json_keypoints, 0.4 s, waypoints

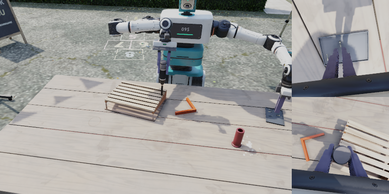R 442 -107 244, 35 0 -94, 0 -100 0, 36. L 428 569 42, 0 0 -100, 98 -20 0, 10. Base. Camera 1634 -20 875, -82 -13 -56, -15 99 0
{"right": {"points": [399.6, -106.4, 356.8, 441.6, -78.7, 244.3, 441.7, -134.5, 244.5]}, "left": {"points": [428.5, 568.7, 162.1, 443.1, 565.6, 42.1, 413.6, 571.5, 42.1]}, "base": [0.0, 0.0, 0.000]}

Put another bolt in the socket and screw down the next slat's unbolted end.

{"right": {"points": [402.8, -108.4, 351.4, 443.6, -88.0, 238.6, 443.8, -128.3, 238.5]}, "left": {"points": [428.7, 568.5, 162.1, 443.3, 565.4, 42.1, 413.9, 571.4, 42.1]}, "base": [0.4, 0.0, 0.000]}
